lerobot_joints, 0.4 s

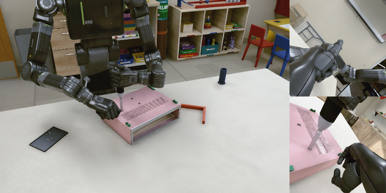R joints 26 21 -36 89 62 -56 -35, 469 -34 112, 7 25 -97, 47 85 25, 4, tips 17 33 106, 18 60 107, 7 44 74, -10 40 66, -21 39 59. L joints 19 11 -19 86 113 -81 6, 351 -9 296, -73 -68 8, -68 72 -13, 0, tips 66 -95 80, 21 -42 77, 5 -34 70, -11 -32 68, -29 -46 76. Torso joints 394. Base. Camera 1390 -193 792, -81 27 -52, 32 95 0
{"right_j1.pos": 26.1, "right_j2.pos": 21.4, "right_j3.pos": -35.5, "right_j4.pos": 89.1, "right_j5.pos": 62.0, "right_j6.pos": -55.7, "right_j7.pos": -35.1, "right_grip.pos": 4, "right_thumb_x.pos": 17.1, "right_thumb_y.pos": 33.3, "right_thumb_z.pos": 106.1, "right_index_x.pos": 18.1, "right_index_y.pos": 60.3, "right_index_z.pos": 107.4, "right_middle_x.pos": 6.5, "right_middle_y.pos": 43.8, "right_middle_z.pos": 74.1, "right_ring_x.pos": -9.9, "right_ring_y.pos": 39.8, "right_ring_z.pos": 66.3, "right_little_x.pos": -21.1, "right_little_y.pos": 38.8, "right_little_z.pos": 59.4, "left_j1.pos": 19.3, "left_j2.pos": 11.5, "left_j3.pos": -18.8, "left_j4.pos": 85.7, "left_j5.pos": 113.3, "left_j6.pos": -81.2, "left_j7.pos": 6.0, "left_grip.pos": 0, "left_thumb_x.pos": 65.7, "left_thumb_y.pos": -94.8, "left_thumb_z.pos": 79.6, "left_index_x.pos": 21.4, "left_index_y.pos": -41.8, "left_index_z.pos": 77.2, "left_middle_x.pos": 5.0, "left_middle_y.pos": -34.4, "left_middle_z.pos": 70.0, "left_ring_x.pos": -10.9, "left_ring_y.pos": -32.4, "left_ring_z.pos": 68.4, "left_little_x.pos": -28.7, "left_little_y.pos": -46.2, "left_little_z.pos": 76.4, "t1.pos": 393.8, "forward.pos": 0.0, "left.pos": 0.0, "turn_left.pos": 0.0}

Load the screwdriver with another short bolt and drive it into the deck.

{"right_j1.pos": 26.1, "right_j2.pos": 21.4, "right_j3.pos": -35.5, "right_j4.pos": 89.1, "right_j5.pos": 62.0, "right_j6.pos": -55.7, "right_j7.pos": -35.1, "right_grip.pos": 4, "right_thumb_x.pos": 17.2, "right_thumb_y.pos": 33.1, "right_thumb_z.pos": 106.1, "right_index_x.pos": 17.7, "right_index_y.pos": 60.4, "right_index_z.pos": 107.4, "right_middle_x.pos": 6.5, "right_middle_y.pos": 43.8, "right_middle_z.pos": 74.2, "right_ring_x.pos": -9.9, "right_ring_y.pos": 39.7, "right_ring_z.pos": 66.3, "right_little_x.pos": -20.9, "right_little_y.pos": 38.7, "right_little_z.pos": 59.3, "left_j1.pos": 19.1, "left_j2.pos": 11.3, "left_j3.pos": -18.7, "left_j4.pos": 84.9, "left_j5.pos": 113.5, "left_j6.pos": -81.4, "left_j7.pos": 5.6, "left_grip.pos": 0, "left_thumb_x.pos": 64.1, "left_thumb_y.pos": -95.7, "left_thumb_z.pos": 79.6, "left_index_x.pos": 21.7, "left_index_y.pos": -42.7, "left_index_z.pos": 73.9, "left_middle_x.pos": 5.0, "left_middle_y.pos": -36.6, "left_middle_z.pos": 65.9, "left_ring_x.pos": -11.3, "left_ring_y.pos": -34.4, "left_ring_z.pos": 65.4, "left_little_x.pos": -28.8, "left_little_y.pos": -46.1, "left_little_z.pos": 75.1, "t1.pos": 393.7, "forward.pos": 0.0, "left.pos": -0.1, "turn_left.pos": 0.0}
